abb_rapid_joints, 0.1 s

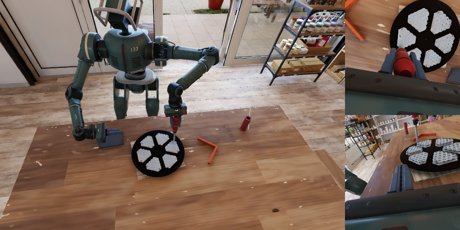R joints 39 22 -45 66 -56 77 -92, 472 -13 100, -23 96 -13, 97 23 0, 2. L joints 120 60 -123 109 -92 71 -120, 484 314 200, 27 6 -96, 23 -97 0, 30. Torso joints 363. Base. Camera 1100 282 983, -66 1 -75, -2 100 4
T_ROB_R: MoveAbsJ [39.5,22.2,-44.5,65.8,-55.9,77.3,-92.1], vmax, fine, tool0;
T_ROB_R: g_MoveTo 1.5;
T_ROB_L: MoveAbsJ [119.9,60.4,-123.2,109.0,-92.3,70.8,-119.6], vmax, fine, tool0;
T_ROB_L: g_MoveTo 29.5;
Set_torso [362.8];
Set_base [0.0,0.0,0.0];

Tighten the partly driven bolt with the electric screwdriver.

T_ROB_R: MoveAbsJ [39.5,22.1,-44.6,65.7,-55.9,77.3,-92.0], vmax, fine, tool0;
T_ROB_R: g_MoveTo 0.0;
T_ROB_L: MoveAbsJ [119.5,60.3,-123.5,108.9,-92.5,70.8,-119.5], vmax, fine, tool0;
T_ROB_L: g_MoveTo 0.0;
Set_base [0.0,-0.1,0.0];
